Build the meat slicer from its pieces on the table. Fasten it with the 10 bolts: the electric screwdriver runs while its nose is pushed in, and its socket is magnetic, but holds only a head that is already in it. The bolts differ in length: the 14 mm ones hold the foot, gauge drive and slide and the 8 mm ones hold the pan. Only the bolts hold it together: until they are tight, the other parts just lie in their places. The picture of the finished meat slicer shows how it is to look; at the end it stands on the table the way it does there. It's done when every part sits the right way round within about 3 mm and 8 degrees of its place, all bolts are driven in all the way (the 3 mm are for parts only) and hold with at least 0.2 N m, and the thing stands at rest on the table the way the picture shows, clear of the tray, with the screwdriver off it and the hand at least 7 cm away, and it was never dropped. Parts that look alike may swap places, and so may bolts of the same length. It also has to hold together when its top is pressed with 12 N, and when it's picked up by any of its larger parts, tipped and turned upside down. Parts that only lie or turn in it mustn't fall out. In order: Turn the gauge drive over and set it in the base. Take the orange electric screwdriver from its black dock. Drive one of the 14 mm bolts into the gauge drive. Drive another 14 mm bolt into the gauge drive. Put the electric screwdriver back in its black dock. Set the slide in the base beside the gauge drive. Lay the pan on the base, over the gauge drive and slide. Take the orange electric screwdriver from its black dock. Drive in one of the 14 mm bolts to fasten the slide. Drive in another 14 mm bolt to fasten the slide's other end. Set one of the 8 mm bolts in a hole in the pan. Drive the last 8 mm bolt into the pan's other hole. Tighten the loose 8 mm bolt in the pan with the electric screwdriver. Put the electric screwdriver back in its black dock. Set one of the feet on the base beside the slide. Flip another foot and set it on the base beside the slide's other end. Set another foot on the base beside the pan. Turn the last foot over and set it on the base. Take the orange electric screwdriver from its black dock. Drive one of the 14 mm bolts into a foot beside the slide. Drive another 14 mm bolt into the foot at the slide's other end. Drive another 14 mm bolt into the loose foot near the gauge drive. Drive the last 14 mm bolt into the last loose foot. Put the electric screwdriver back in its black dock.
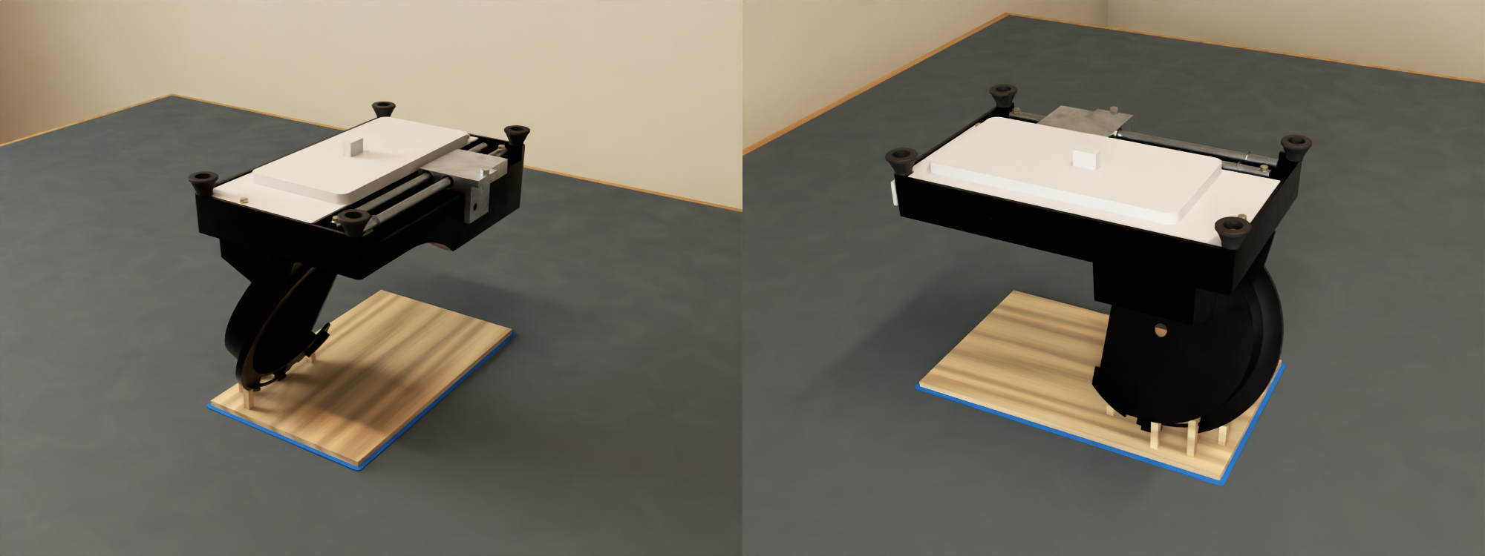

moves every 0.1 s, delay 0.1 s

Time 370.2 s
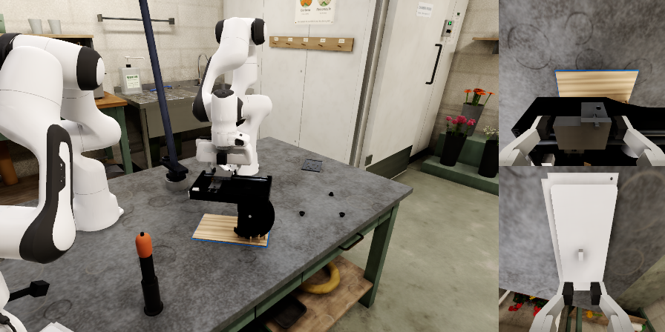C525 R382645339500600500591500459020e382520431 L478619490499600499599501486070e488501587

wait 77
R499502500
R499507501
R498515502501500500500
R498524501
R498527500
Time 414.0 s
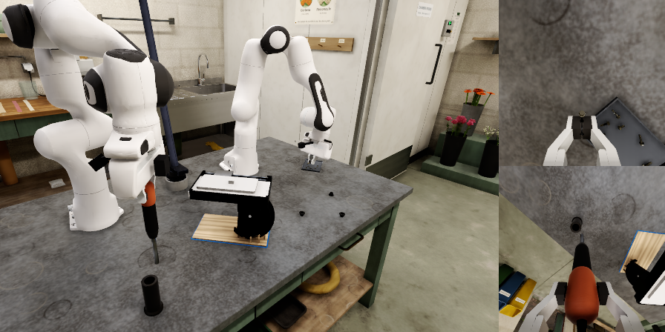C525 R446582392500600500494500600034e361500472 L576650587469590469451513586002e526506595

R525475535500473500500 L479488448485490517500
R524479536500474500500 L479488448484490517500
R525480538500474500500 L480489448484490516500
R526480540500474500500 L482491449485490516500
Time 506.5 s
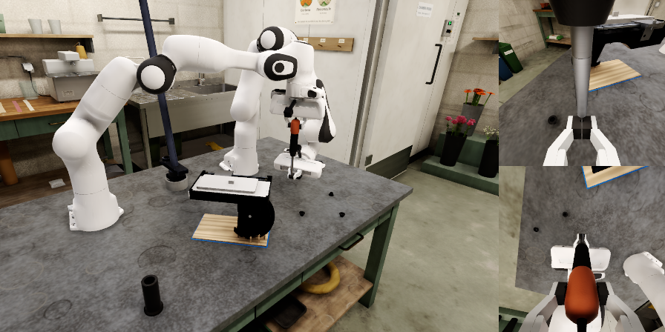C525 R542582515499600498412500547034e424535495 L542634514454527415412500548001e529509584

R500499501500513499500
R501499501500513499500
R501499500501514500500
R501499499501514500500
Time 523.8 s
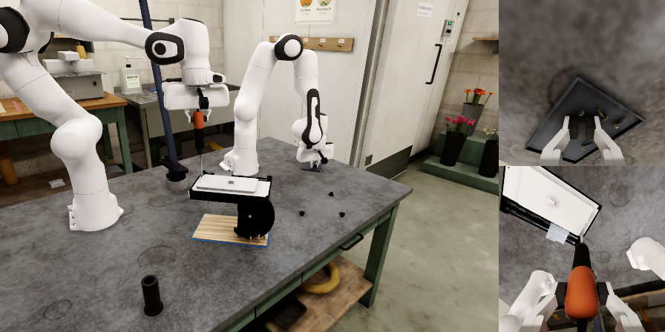C525 R458568479500600499407500464034e339503472 L586664609501600500404501470009e541514599

R500502500
hold
hold
R500502500
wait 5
R500501500
R499500501
R499499501
R500498500
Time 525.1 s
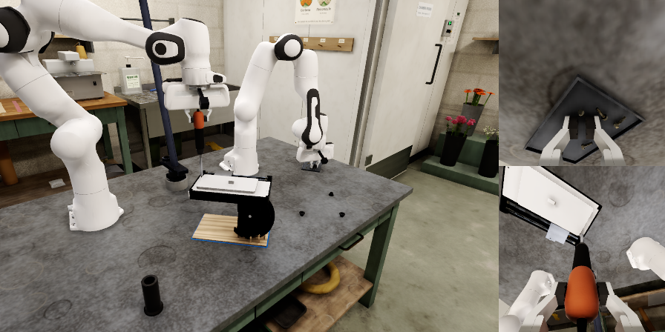C525 R458568479500600499407500464034e338503472 L586664609501600500404501470009e541514599

hold
R500498500
hold
R500500500
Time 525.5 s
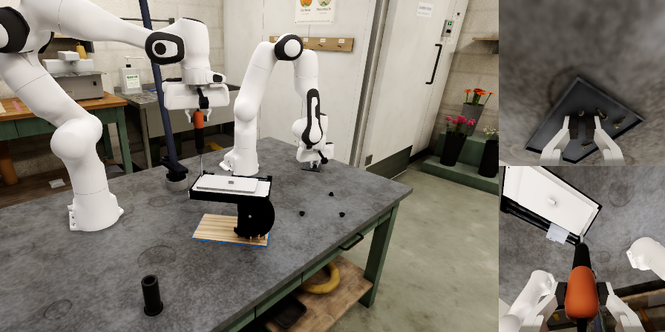C525 R458568479501600499407500464034e338503472 L586664609501600500404501470009e541514599

R500501500
hold
R500501500
hold
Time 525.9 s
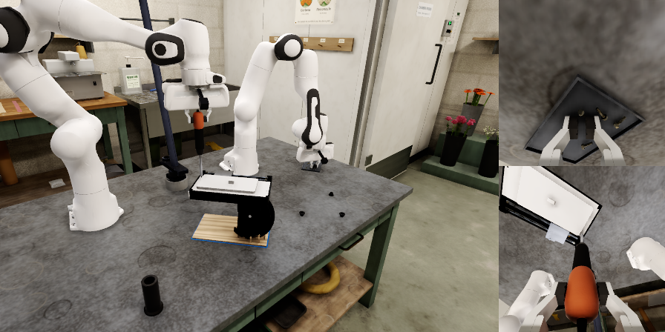C525 R458569479501600499407500464034e338503472 L586664609501600500404501470009e541514599

R499500500
hold
R500499500
hold
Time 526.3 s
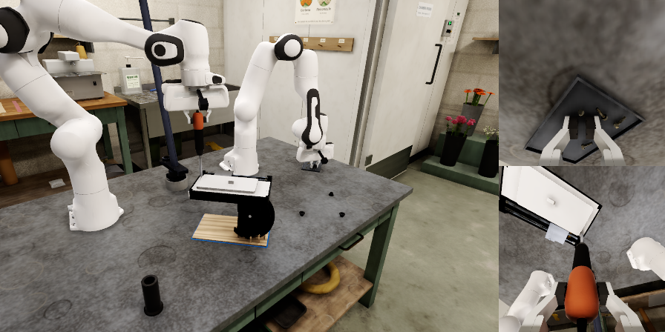C525 R458569479501600499407500464034e338503472 L586664609501600500404501470009e541514599

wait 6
R500499499
hold
hold
hold
R500500500
R499501500
hold
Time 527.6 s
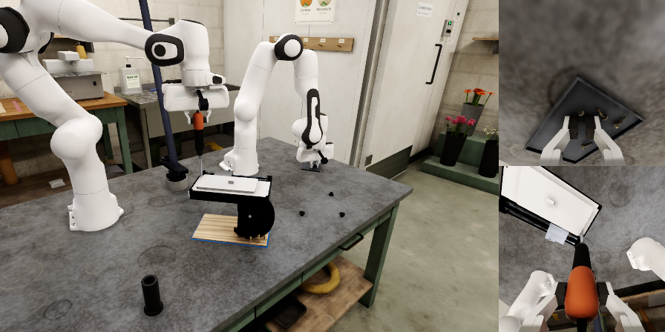C525 R458569479501600499407500464034e338503472 L586664609501600500404501470009e541514599

R499501500
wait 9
R500500500
R500499500
R501498501
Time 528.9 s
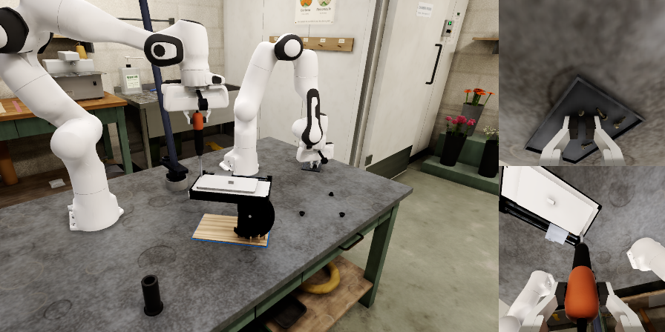C525 R457569479501600499407500464034e338503472 L586664609501600500404501470009e541514599

hold
R500499501
hold
R500500500501500500500
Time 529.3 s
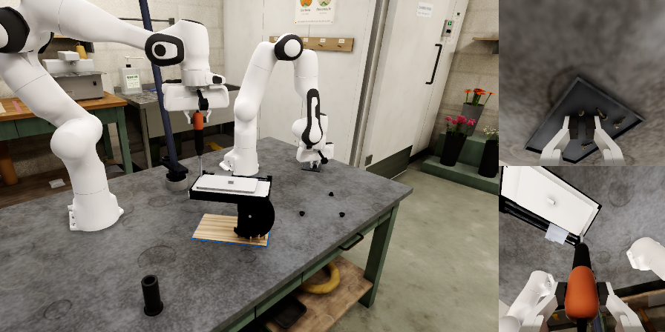C525 R457569479501600498407500464034e338503472 L586664609501600500404501470009e541514599

R500500500
R500501500
hold
hold
hold
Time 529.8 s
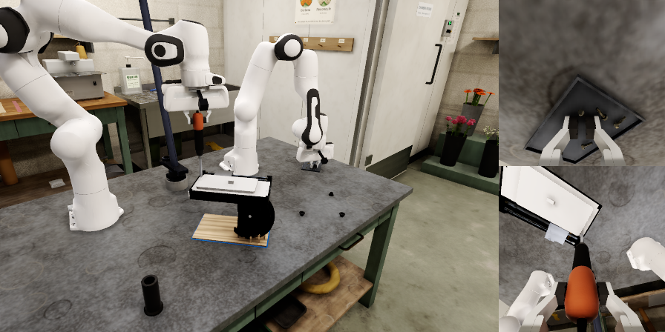C525 R457569479501600499407500464034e338503472 L586664609501600500404501470009e541514599

hold
hold
hold
hold
hold
hold
L501500499
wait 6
R500501501 L500500500500500500491
R500502501
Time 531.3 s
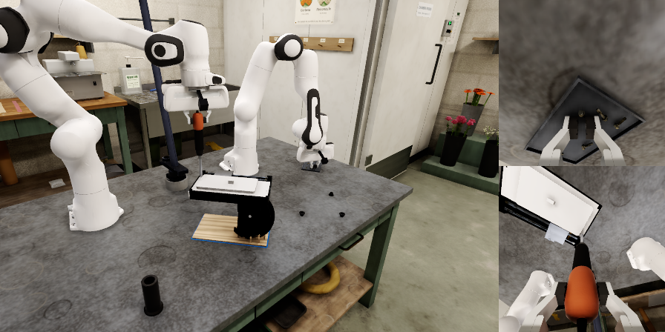C525 R457569479501600499407500464034e338503472 L586664609501600500404501470009e541514599

R500503501
R500504500
R500504500
hold
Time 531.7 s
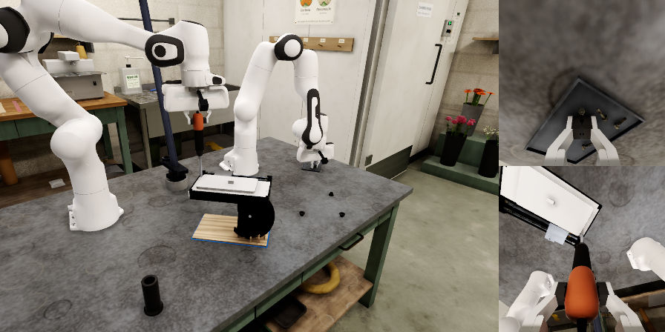C525 R458570479501600498407500464034e338503472 L586664609501600500404501470002e541514599

R500503500
hold
hold
hold
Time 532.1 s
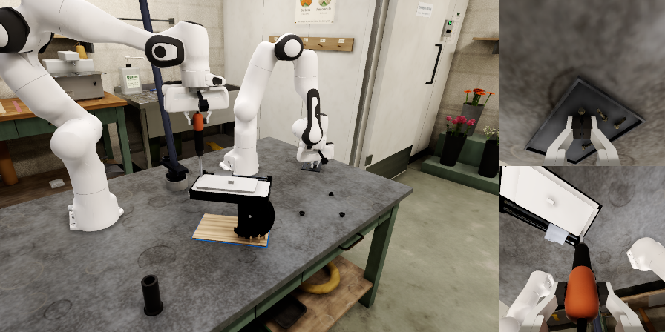C525 R458570479500600499407500464034e338503472 L586664609501600500404501470002e541514599

hold
hold
hold
hold
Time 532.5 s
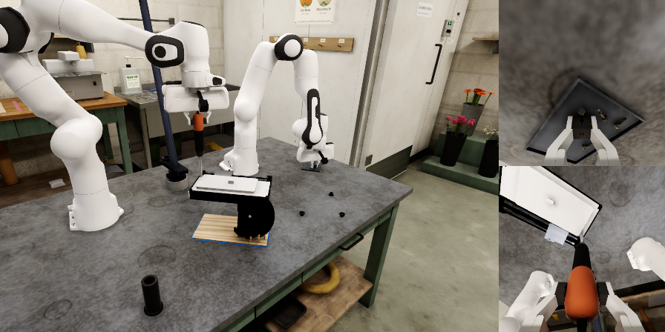C525 R458570479500600499407500464034e338503472 L586664609501600500404501470002e541514599

hold
R499501500
hold
R499500501
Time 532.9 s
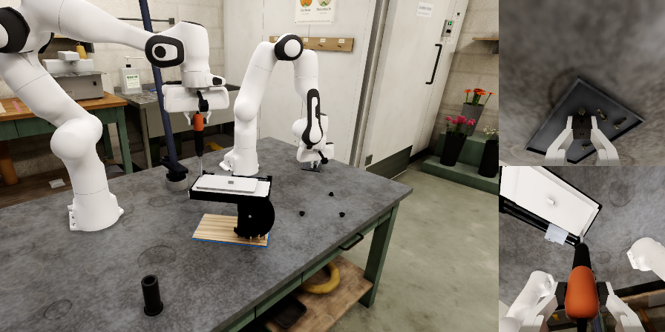C525 R457570479501600499407500464034e338503472 L586664609501600500404501470002e541514599

R500500501
hold
hold
hold
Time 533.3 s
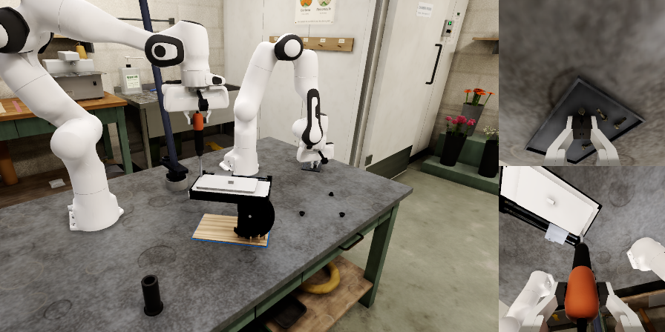C525 R457569479501600498407500464034e338503472 L586664609501600500404501470002e541514599

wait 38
R500500500 L500499500
R500498500 L500497500
R500493500 L499493500
R502485501 L498487497499501501500
R506477504500500500500 L496482493498502502500
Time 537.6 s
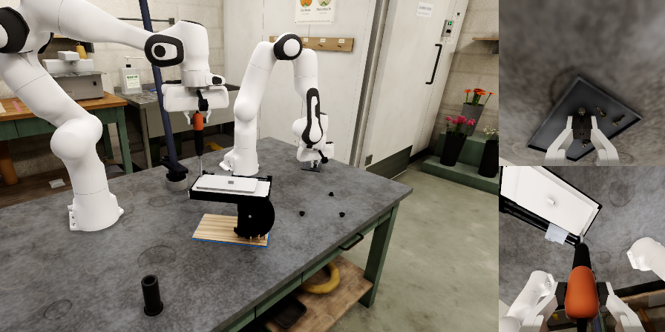C525 R457568479501600499407500464034e338503472 L586662609500600500404500470002e537512599

R516477508 L493481482496504505500
R526480513499501500500 L489483471493506509500
R535485516498501500500 L485486463490508511500
R541489518498501499500 L483487458487509511500
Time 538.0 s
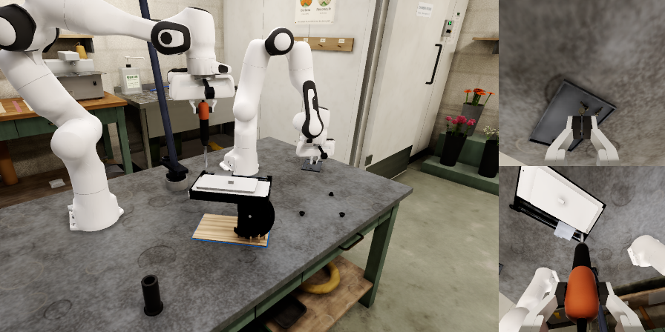C525 R466559483500600498407500464034e348501474 L582654600491599493403490477002e527507597

R545495519498501499500 L482489454485510511500
R546499520498500499500 L482489453483510511500
R546502520 L481489452481510510500
R545504520 L481489452480510508500
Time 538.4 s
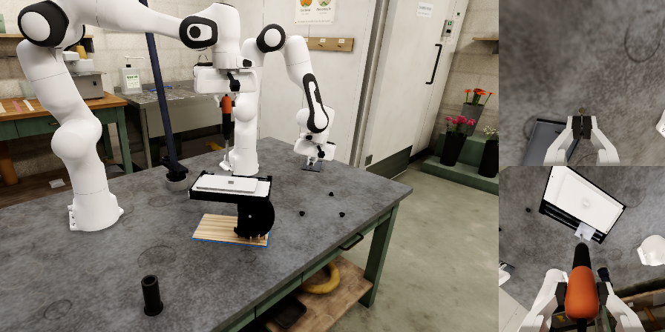C525 R485558490500600495406498465034e368500480 L573650582473593476404471495002e522505595

R546506521 L482488451478510506500
R546508522 L483488451477509505500
R544510522500499499500 L483487452476508504500
R543512521 L482487452475507502500
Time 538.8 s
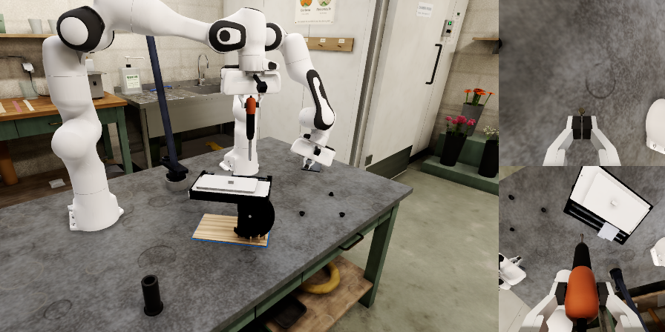C525 R505561498500600495406499465034e388505485 L565645562460580455408465519002e521505593

R542514521 L483487453474506500500
R542515520501500499500 L483487454473505499500
R542517520502499499500e541528515 L483487455473504498500
R540518518502499500500 L483488456474503497500e514506499
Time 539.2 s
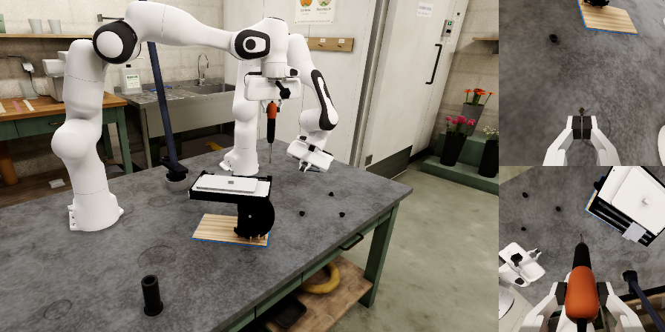C525 R523567506501600496407499464034e406516490 L556639543454558433411475539002e523506591

R536520518502500500500 L484489459475502496500
R532517515502500500500 L486489462476501496500
R524512511 L486491465481501496500
R515507506 L486493468487500497500
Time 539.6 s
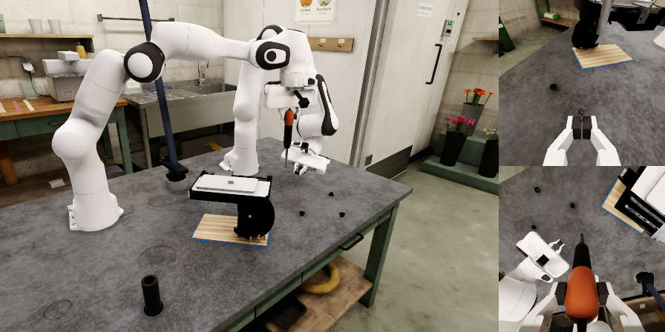C525 R538575512500600499407499463034e421531493 L549635526454534418412494547002e529508589

R507502504501500499500 L487496473492500499500
L489500479
L492502485
L495501490
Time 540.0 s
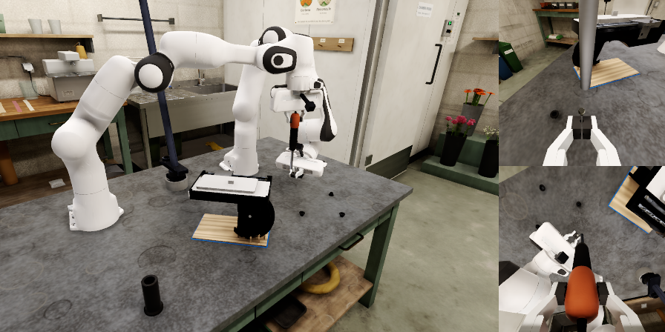C525 R541576514500600499407500463034e423533493 L543634516454527416412500548002e530509586

hold
L500500499
L500500500
hold
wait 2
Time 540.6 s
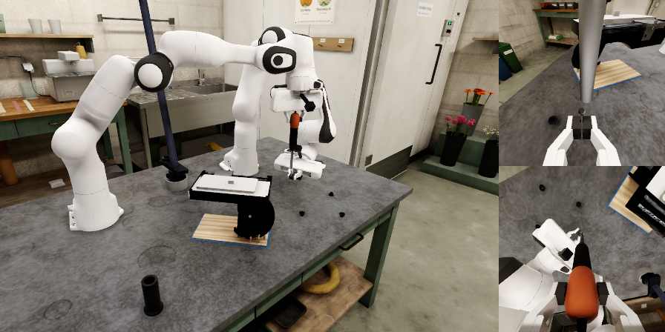C525 R541576514501600499407500463034e423533493 L542634514454527416412500548002e530509586

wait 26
R500500500
R501502500
R501505500
R501509500
R500512500
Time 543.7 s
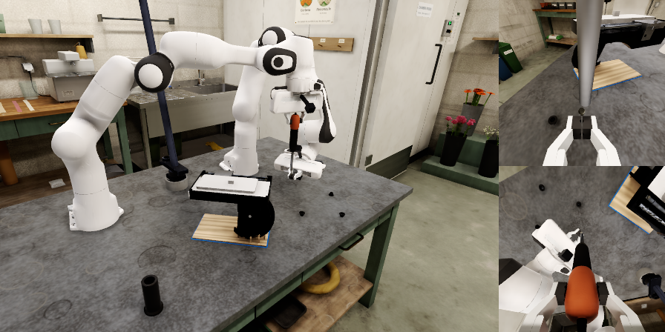C525 R541579514501600499407500463034e423533493 L542634514454527416412500548002e530509586

R500510499
R501506499
R502503499
R501504500
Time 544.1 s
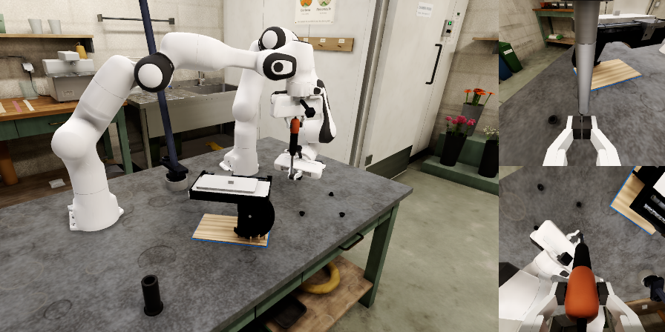C525 R541581513500600500407500463034e423533493 L542634514454527416412500548002e530509586

R501504499
hold
R501503500 L500498500
R501503502
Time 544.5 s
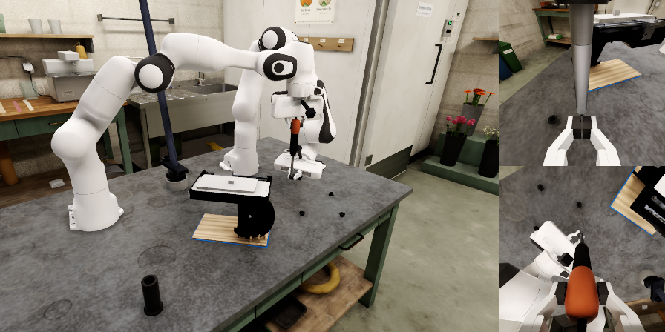C525 R542582513501600499407500463034e423533493 L542634514454527416412500548002e530509586

R500504501
hold
R500503499
R500503499
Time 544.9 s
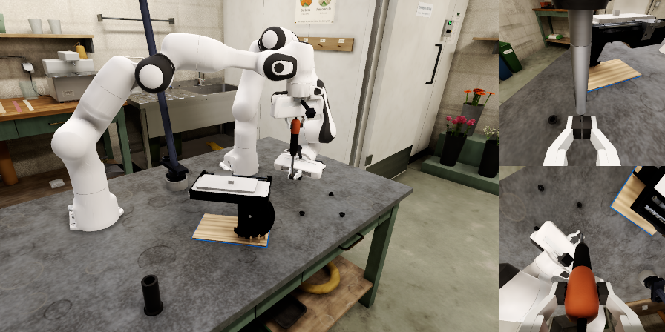C525 R542582513501600499407500463034e423533493 L542634514454527416412500548002e530509586

hold
R501504499
R501504500
R500504500
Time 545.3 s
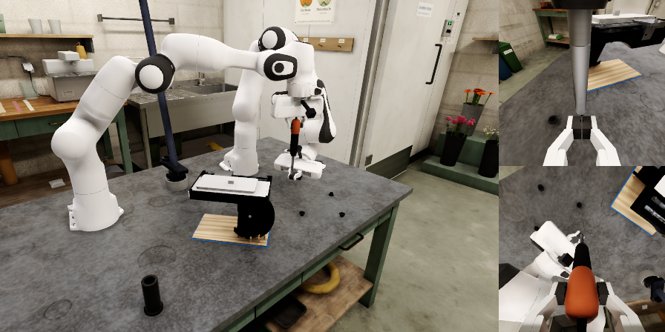C525 R542582513500600500407500463034e424534493 L542634514454527416412500548002e530509586

hold
hold
hold
hold
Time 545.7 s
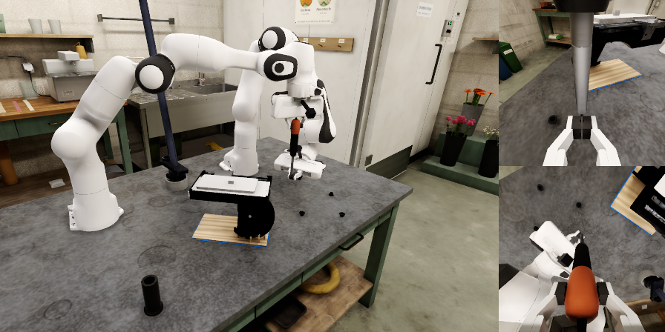C525 R542582513500600499407500463034e423533493 L542634514454527416412500548002e530509586

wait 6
R500502500
R500500500
R500499500
R500500501
hold
hold
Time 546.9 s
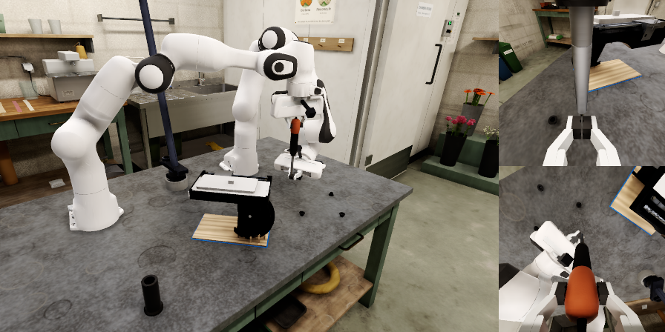C525 R542581513500600499407500463034e423533493 L542634514454527416412500548002e530509586

R500502500
R500503500
R500503500
R500503500
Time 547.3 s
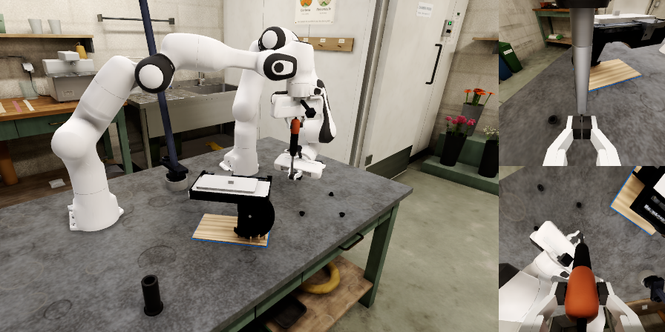C525 R541582513500600499407500463034e423533493 L542634514454527416412500548002e530509586

R501503500
R502503500
R501503501
hold
R499502501
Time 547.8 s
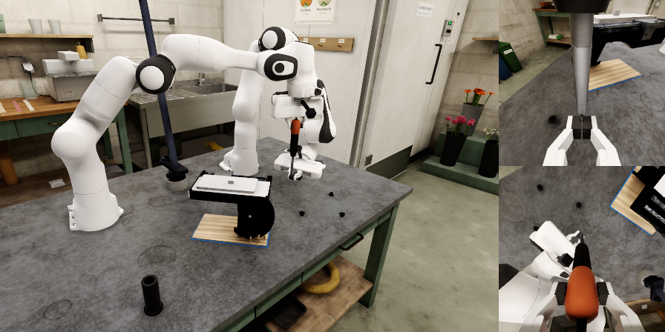C525 R542582513500600499407500463034e424534493 L542634514454527416412500548002e530509586

R499503500
R499502499
R500503499
R502503500
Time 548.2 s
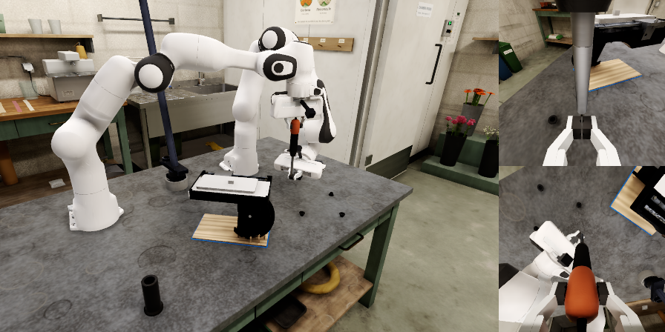C525 R541582513501600499407500463034e423533493 L542634514454527416412500548002e530509586

R502503501
R500503501
hold
hold
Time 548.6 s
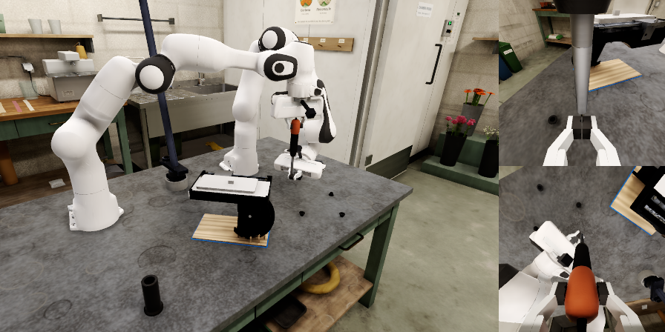C525 R542582513500600499407500463034e423533493 L542634514454527416412500548001e530509586

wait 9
R500502500501505500500
R500501500501510500500
R500501501500513500500
R500502501500513500500
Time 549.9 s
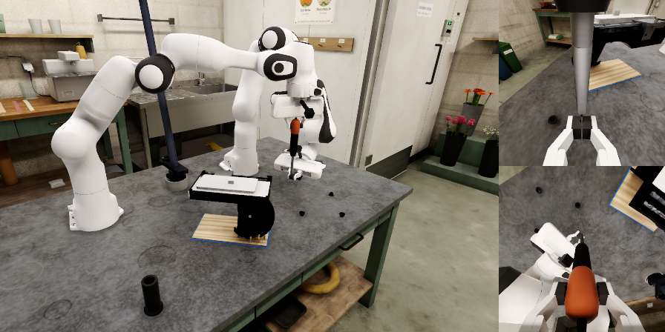C525 R542582513500600499404500473034e423533493 L542634514454527416412500548002e530509586

R500502501500513500500
R500501500501514500500
R500502501500514500500
R500502501500514500500
